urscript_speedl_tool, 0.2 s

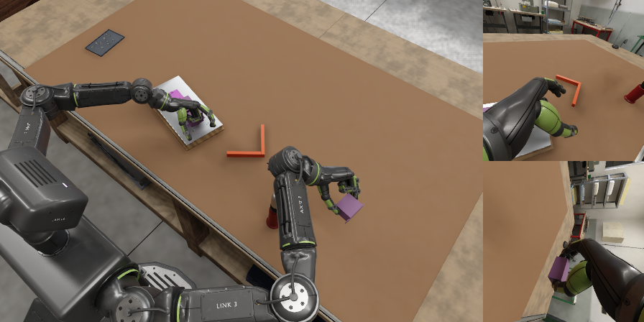R 262 876 441, 48 71 -52, 73 0 68, 47, tips 15 14 124, 24 76 125, 6 76 126, -10 43 56, -22 42 51. L -140 989 762, 43 71 -56, -80 1 -59, 75, tips 15 -2 124, 24 -92 126, 7 -92 125, -10 -40 66, -21 -39 59. Base. Camera 1863, 0 84 54, 100 0 0

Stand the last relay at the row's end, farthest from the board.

speedl(in_tool([0.001, -0.002, -0.006, 0.00, 0.00, 0.00]), a=5) # right
rq_move(170) # right
set_thumb([0.000, 0.000, 0.000]) # right
set_index([0.000, 0.000, 0.000]) # right
set_middle([0.000, 0.000, 0.000]) # right
set_ring([0.000, 0.000, 0.000]) # right
set_little([0.000, 0.000, 0.000]) # right
speedl(in_tool([-0.003, 0.003, -0.003, 0.00, 0.00, 0.00]), a=5) # left
rq_move(56) # left
set_thumb([0.000, 0.000, 0.000]) # left
set_index([0.000, 0.000, 0.000]) # left
set_middle([0.000, 0.000, 0.000]) # left
set_ring([0.000, 0.000, 0.000]) # left
set_little([0.000, 0.000, 0.000]) # left
set_base([-0.106, 0.229, 0.00])
